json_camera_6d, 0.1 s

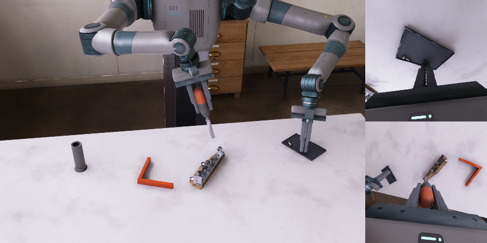R 74 -49 1425, 28 76 58, -96 25 13, 35. L 476 108 1615, -11 99 9, 98 12 -18, 3. Base. Camera 1032, -1 -82 -57
{"right": {"position": [0.074, -0.049, 1.425], "rotation": [0.047, 0.594, -0.803, -0.959, 0.251, 0.129], "gripper": 0.035}, "left": {"position": [0.476, 0.108, 1.615], "rotation": [0.190, -0.068, 0.980, 0.976, 0.120, -0.181], "gripper": 0.003}, "base": [0.000, 0.000, 0.000]}

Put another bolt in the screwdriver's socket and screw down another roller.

{"right": {"position": [0.073, -0.050, 1.424], "rotation": [0.047, 0.594, -0.803, -0.959, 0.251, 0.130], "gripper": 0.025}, "left": {"position": [0.476, 0.108, 1.615], "rotation": [0.190, -0.071, 0.979, 0.976, 0.122, -0.180], "gripper": 0.000}, "base": [0.000, 0.000, 0.000]}
